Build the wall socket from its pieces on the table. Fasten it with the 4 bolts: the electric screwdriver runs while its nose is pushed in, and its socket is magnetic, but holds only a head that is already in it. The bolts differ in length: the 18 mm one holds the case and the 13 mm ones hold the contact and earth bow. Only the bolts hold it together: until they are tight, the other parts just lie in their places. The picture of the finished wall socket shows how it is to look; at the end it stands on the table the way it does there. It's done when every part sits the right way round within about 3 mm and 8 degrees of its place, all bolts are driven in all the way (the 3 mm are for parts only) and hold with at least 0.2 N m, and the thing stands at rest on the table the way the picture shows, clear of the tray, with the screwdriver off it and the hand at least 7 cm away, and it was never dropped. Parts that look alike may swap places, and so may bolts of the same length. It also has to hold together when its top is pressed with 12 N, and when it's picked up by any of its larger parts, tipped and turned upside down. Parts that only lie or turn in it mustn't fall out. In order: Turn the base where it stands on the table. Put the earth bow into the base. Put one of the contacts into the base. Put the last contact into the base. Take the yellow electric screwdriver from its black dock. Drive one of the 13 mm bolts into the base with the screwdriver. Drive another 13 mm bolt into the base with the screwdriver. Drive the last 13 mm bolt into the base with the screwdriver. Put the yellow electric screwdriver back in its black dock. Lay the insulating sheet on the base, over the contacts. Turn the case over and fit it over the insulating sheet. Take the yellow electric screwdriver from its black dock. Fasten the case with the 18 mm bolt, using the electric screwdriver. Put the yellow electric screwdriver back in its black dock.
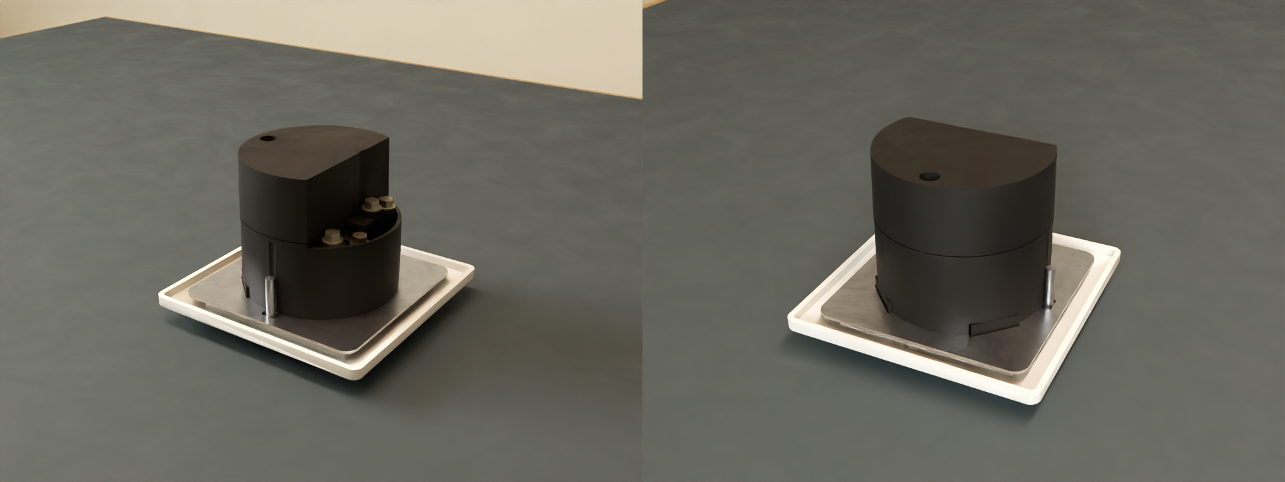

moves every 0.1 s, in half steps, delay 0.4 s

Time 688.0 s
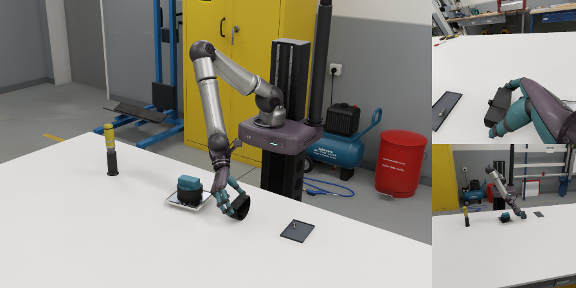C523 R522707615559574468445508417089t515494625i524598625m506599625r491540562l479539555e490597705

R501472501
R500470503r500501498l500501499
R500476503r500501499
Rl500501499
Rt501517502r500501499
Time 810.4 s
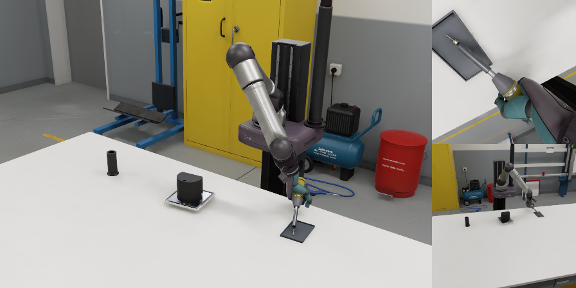C523 R589709625587548492455585529000t535562604i520534573m505536575r491528570l480528569e523593670

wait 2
Rm500507476r498511479
hold
Rl497513478
R500498500
R499498499
hold
R499498499
R498498496
R498498496
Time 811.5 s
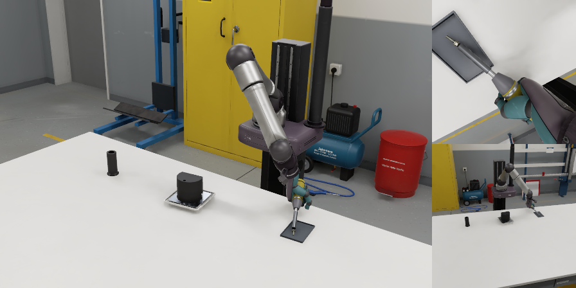C523 R589711625587548492455585529000t535562604i520534573m506536575r491528570l480527569e523594669

R498498496l498513478
R498500496
R498500496
R497500494
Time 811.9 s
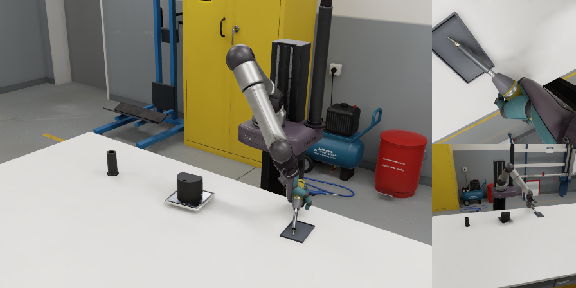C523 R588711624587548492455585529000t535562604i520534573m506536575r491528570l480527569e523594669

R497498494m499507476
R497498494
R497498494
R497500494
